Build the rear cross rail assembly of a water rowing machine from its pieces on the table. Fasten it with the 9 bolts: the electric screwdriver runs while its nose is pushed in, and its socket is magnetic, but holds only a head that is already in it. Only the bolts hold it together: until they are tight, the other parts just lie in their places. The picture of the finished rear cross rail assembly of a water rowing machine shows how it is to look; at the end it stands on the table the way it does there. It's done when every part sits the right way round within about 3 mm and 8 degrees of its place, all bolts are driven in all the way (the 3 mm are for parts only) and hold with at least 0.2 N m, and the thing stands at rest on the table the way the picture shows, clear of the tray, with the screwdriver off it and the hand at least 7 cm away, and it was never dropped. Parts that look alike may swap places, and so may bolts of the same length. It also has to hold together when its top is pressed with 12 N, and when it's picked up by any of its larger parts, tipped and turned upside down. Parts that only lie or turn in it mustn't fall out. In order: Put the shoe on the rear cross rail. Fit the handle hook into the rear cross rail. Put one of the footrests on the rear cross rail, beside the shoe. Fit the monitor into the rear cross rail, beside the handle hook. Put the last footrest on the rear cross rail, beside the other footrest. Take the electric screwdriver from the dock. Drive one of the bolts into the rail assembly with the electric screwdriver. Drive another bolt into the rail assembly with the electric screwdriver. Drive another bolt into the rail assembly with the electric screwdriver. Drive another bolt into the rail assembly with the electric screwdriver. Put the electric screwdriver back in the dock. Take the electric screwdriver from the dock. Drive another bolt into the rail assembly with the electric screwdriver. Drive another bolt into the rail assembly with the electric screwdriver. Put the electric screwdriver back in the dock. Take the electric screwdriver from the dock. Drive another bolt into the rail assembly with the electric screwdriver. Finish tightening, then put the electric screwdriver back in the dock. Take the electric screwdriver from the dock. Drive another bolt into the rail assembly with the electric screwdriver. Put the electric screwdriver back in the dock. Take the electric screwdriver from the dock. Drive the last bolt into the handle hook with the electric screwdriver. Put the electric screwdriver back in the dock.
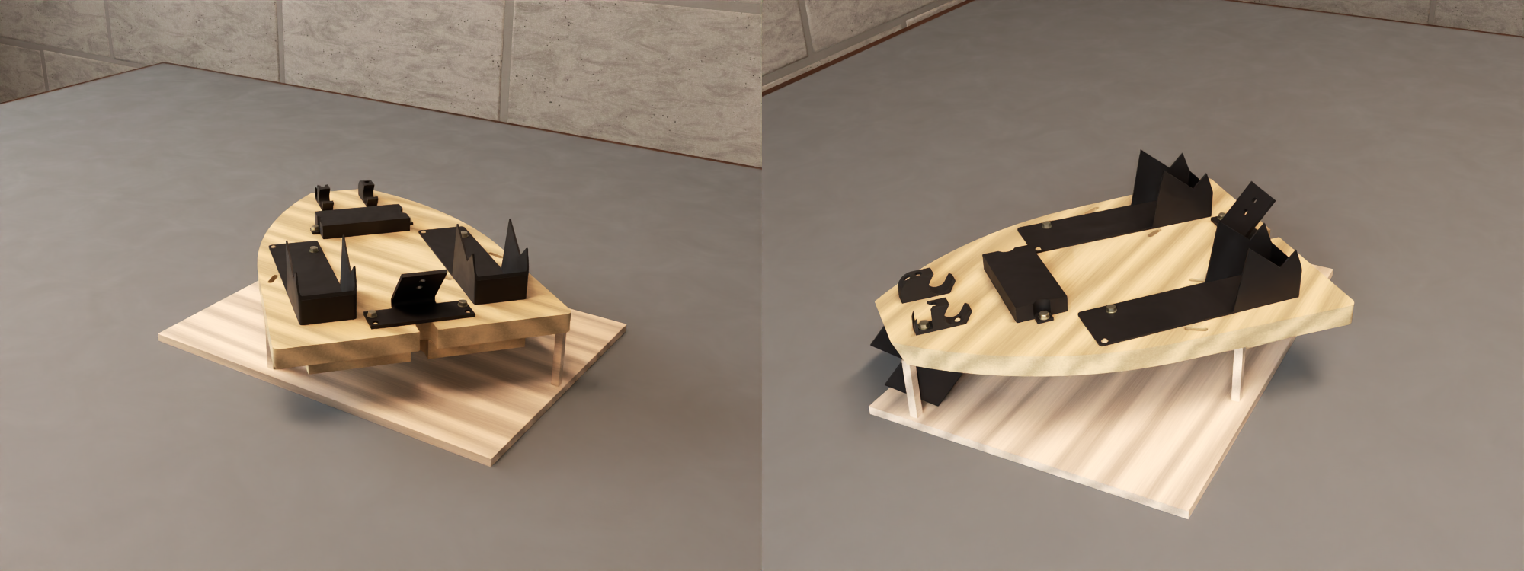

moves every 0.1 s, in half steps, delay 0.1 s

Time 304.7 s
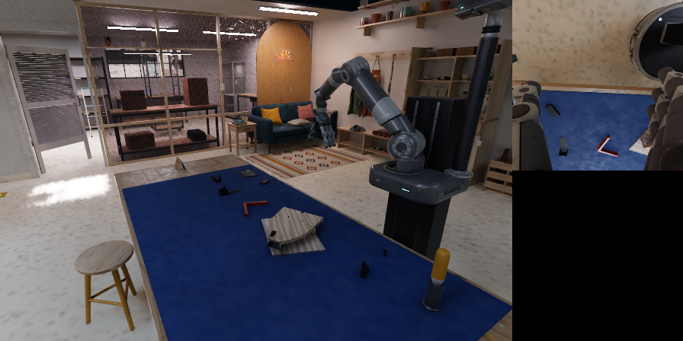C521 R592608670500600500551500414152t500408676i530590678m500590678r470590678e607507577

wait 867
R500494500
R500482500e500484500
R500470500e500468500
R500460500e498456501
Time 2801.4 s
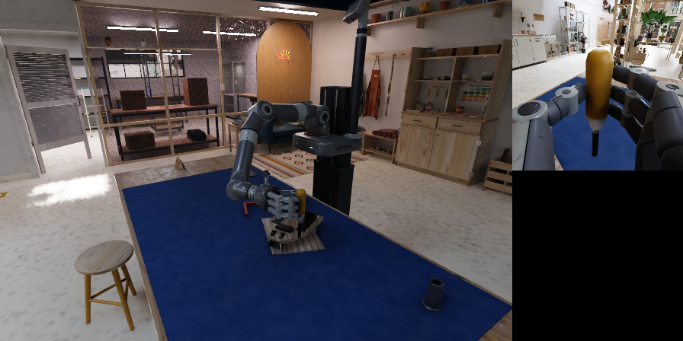C521 R538619474583498444444501417029t500474675i530526678m500526677r470526678e503552582

R576494445501518502500
R579494448500516500500
R579494448500518500500
R579494448501518502500
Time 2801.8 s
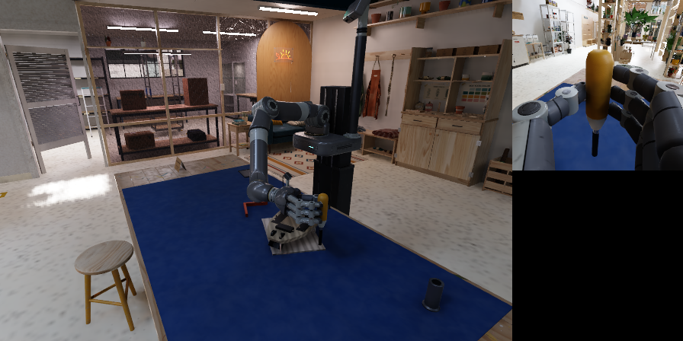C521 R557618460574498433433501426029t500474675i530526678m500526677r470526678e509547575

R580492449501516502500e531490472
R581494451500516500500
R582496455498516501500i500487496
R582494455498518501500
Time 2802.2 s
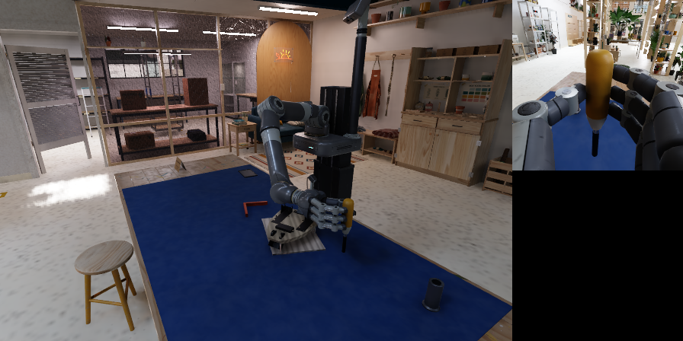C521 R572617450567498425425501433029t500474675i530526678m500526677r470526678e514547570

R585494456500518500500
R585494456501516502500
R584494457501516502500
R585494458500516500500
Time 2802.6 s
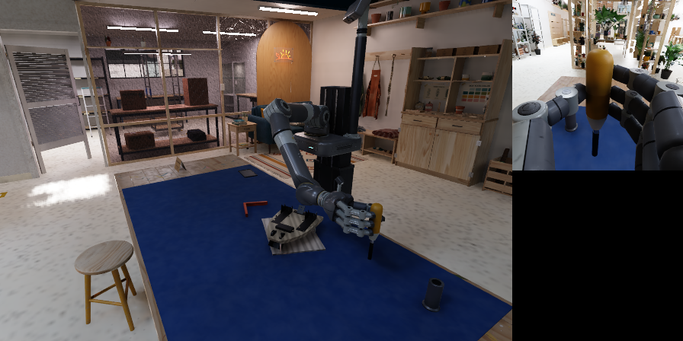C521 R591616439557499418418501443029t500474675i530526678m500526677r470526678e521549564

R586494457500516500500
R588494459500516500500
R589494463500516500500
R590494465500516500500
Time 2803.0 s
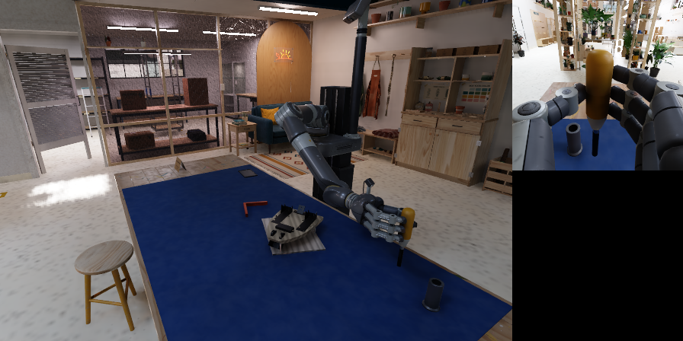C521 R612616429546499411411501454029t500474675i530526678m500526677r470526678e537553553

R587494464498516501500
R577498468498514501500
R561504476500512500500
R538508484500508500500
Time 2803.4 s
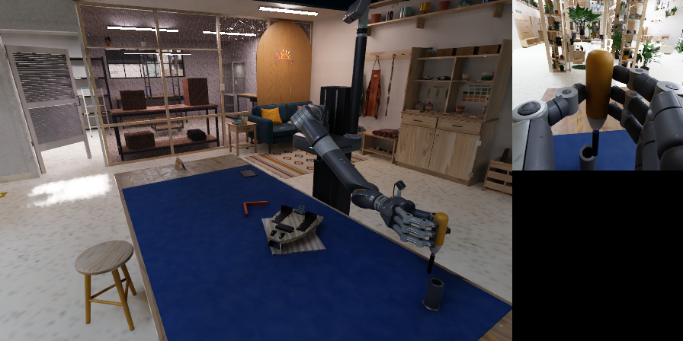C521 R629616421537498407407501463029t500474675i530526678m500526677r470526678e553556547

R519508492500506500500
R507506496
R503506500
hold
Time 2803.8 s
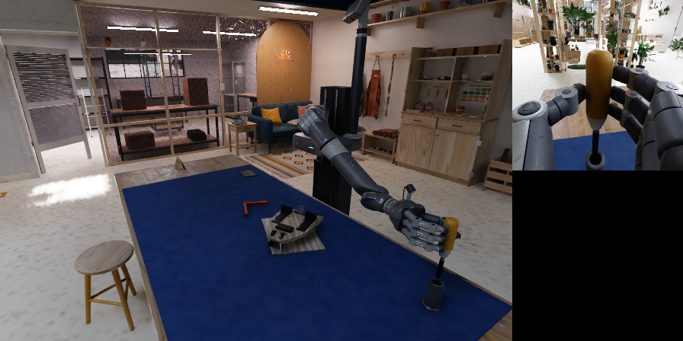C521 R632618420535498406406501465029t500474675i530526678m500526677r470526678e557558546

hold
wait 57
R498498501
R498504501
R498510501498500501500
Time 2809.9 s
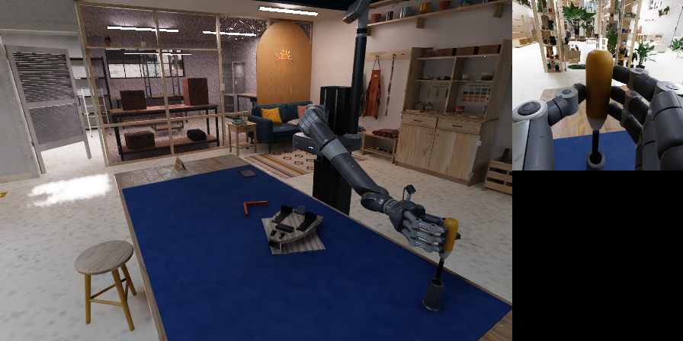C521 R632619420535498406406501465029t500474675i530526678m500526677r470526678e557559546

R498522501
R497536500497500500500
R497550500
R497558500e507552499
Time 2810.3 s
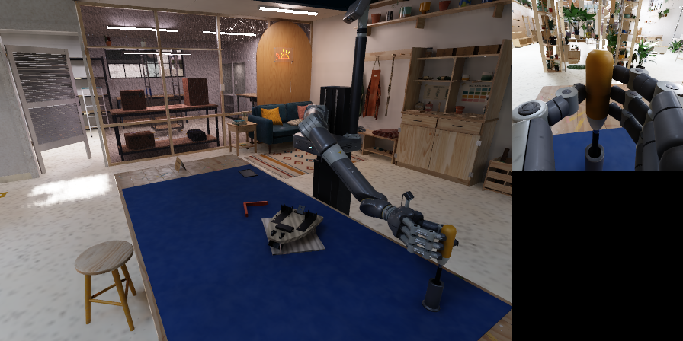C521 R631626420535497406406500465029t500474675i530526678m500526677r470526678e558563545

R498556501
R500552503
R501540502
R498530501
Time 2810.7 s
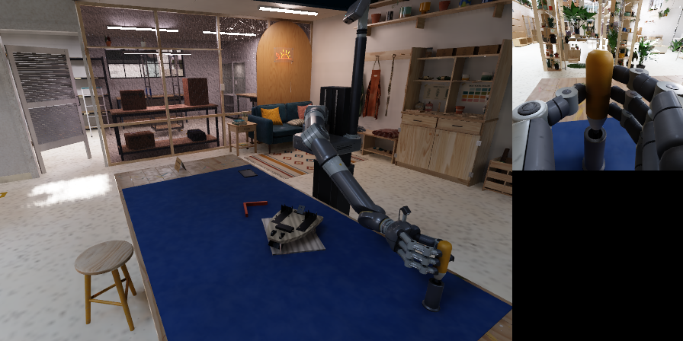C521 R631639420535497406406500465029t500474675i530526678m500526677r470526678e562576545

R498520501
R500512503
R503508503
R501504502
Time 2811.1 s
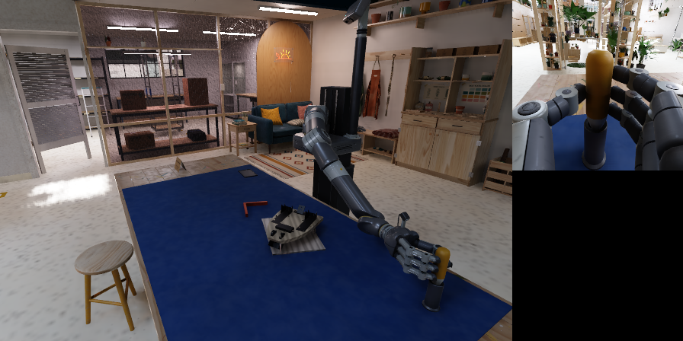C521 R631643420535497406406500465029t500474675i530526678m500526677r470526678e563579545

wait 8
Rt500518493i500490497m500490497r500490497
Rt500507498i500496499m500496499r500496499
R498498501t500499500i500501500m500501500r500501500
Rt500498500i500502500m500502500r500502500
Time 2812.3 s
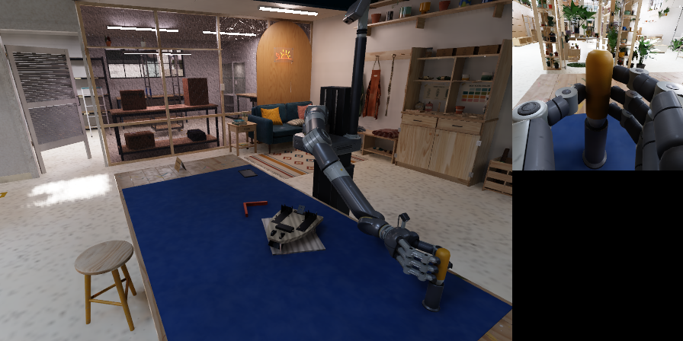C521 R631643420535497406406500465031t500473675i530526678m500526678r470526678e563579545

Rt500497500i500503500m500503500r500503500
R500500500t500497500i500503500m500503500r500503500
hold
Ri500502500r500502500
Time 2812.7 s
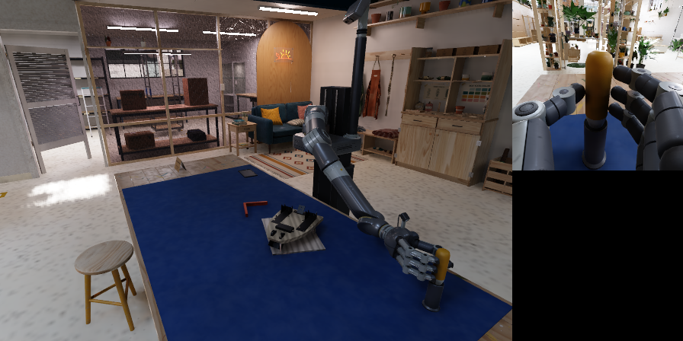C521 R631643420535497406406500465037t500469675i530529678m500530678r470530678e563579545

Rt500497500i500503500m500503500r500503500
Rt500488500i500512500m500511500r500511500
Rt500487500i500512500m500512500r500512500
hold
Rt500494501
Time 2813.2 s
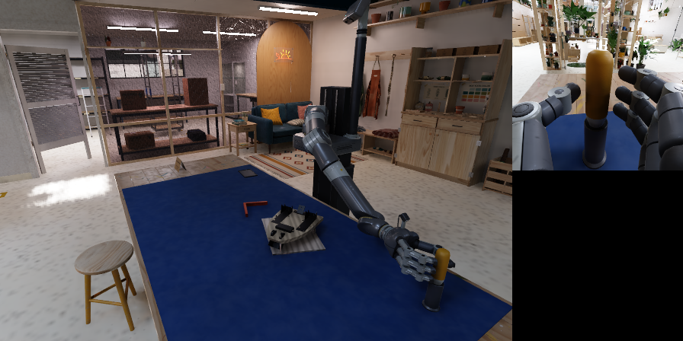C521 R631643420535497406406500465057t500459675i530540678m500540678r470540678e563579545

hold
Rt500496500i500503500m500503500r500503500
R497498505t500491500i500508500m500509500r500508500
R496496511t500492500i500508500
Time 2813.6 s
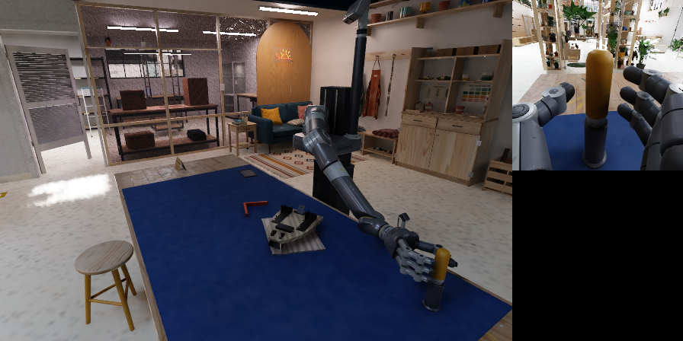C521 R631643421535497406406500465068t500453676i530545678m500545678r470545678e562579545

R492492519m500506500
R489488527
R487478531
R489464530
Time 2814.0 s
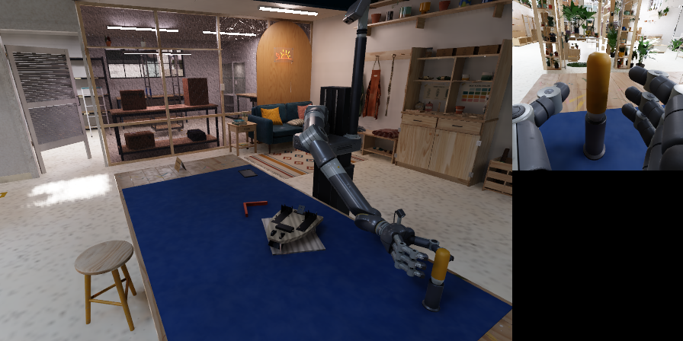C521 R629641425535497406406500465079t500448676i530550678m500550678r470550678e559575545

R492448528
R495434525e465444508
R495426522
R492422519
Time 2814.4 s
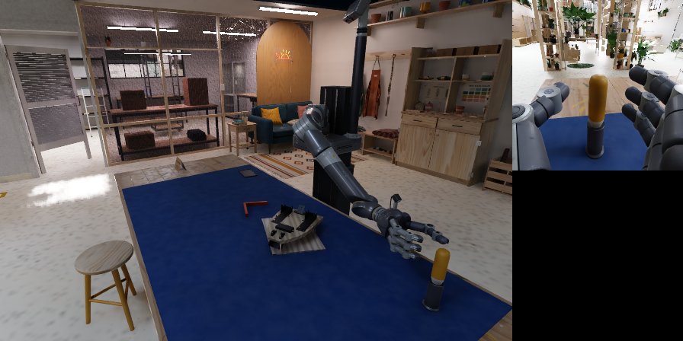C521 R627626432535497406406500465079t500448676i530550678m500550678r470550678e550560547

R496430517
R495436512
R495452509
R497468505
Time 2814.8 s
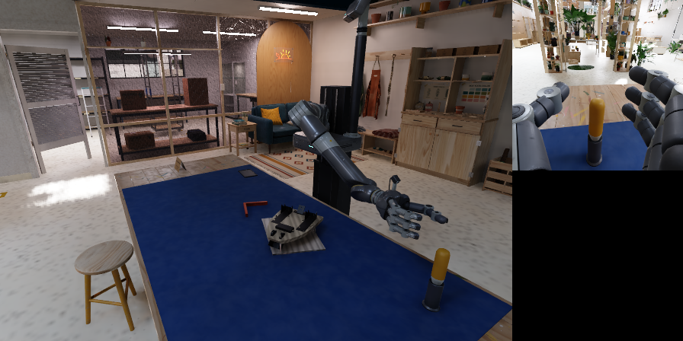C521 R626613435535497406406500465079t500448676i530550678m500550678r470550678e547548550

R500484503
hold
hold
hold
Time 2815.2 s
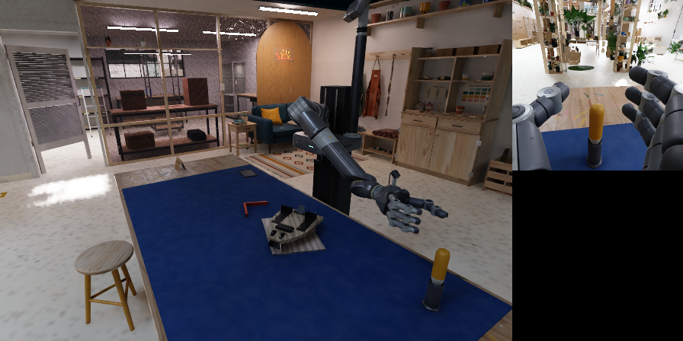C521 R626611435535497406406500465079t500448676i530550678m500550678r470550678e547546550

hold
hold
hold
hold
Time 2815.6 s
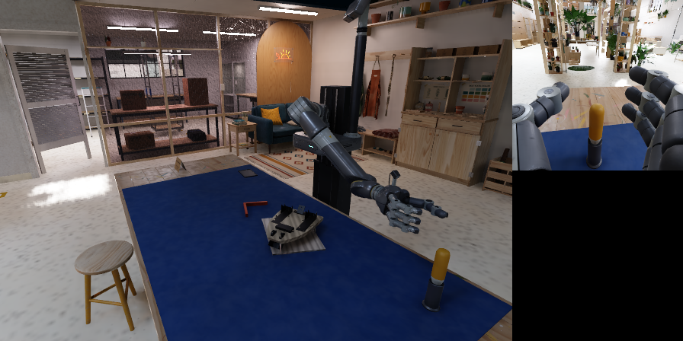C521 R626611435535497406406500465079t500448676i530550678m500550678r470550678e547547550

hold
hold
hold
hold
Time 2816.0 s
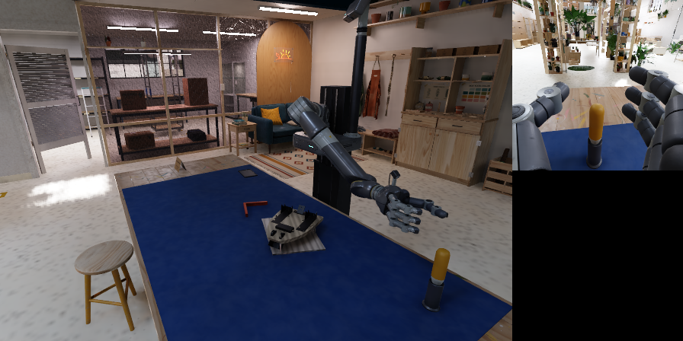C521 R626611435535497406406500465079t500448676i530550678m500550678r470550678e547547550

done
